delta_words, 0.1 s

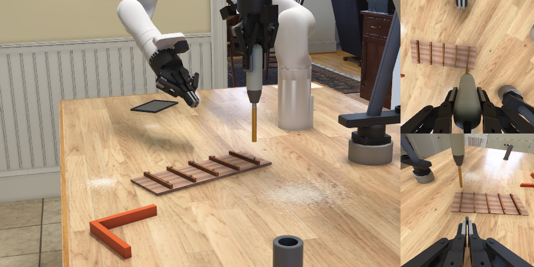R -33 316 1462, 50 60 -63, -78 0 -62, 2. L 113 203 1320, 0 100 0, 74 0 67, 36. Camera 450, -1 27 96, 100 3 0

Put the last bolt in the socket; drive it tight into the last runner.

R right 5 down 10 near 22 tipnear 2 ccw 9 tipright 2 close 1 L left 2 up 5 away 2 ccw 9 close 10
